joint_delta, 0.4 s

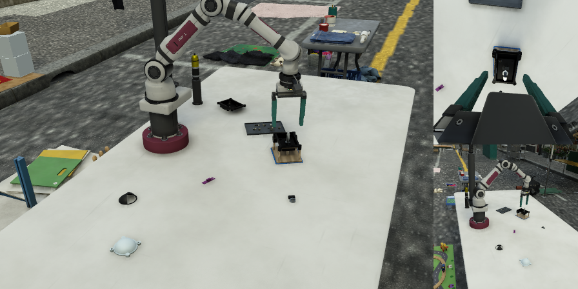R joints -9 37 89 -17 63 -126, 442 74 885, -1 0 -100, 88 47 0, 80. Camera 815 -1242 1535, -39 79 -47, 91 42 -4

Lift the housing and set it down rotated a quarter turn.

R502506502502489503500
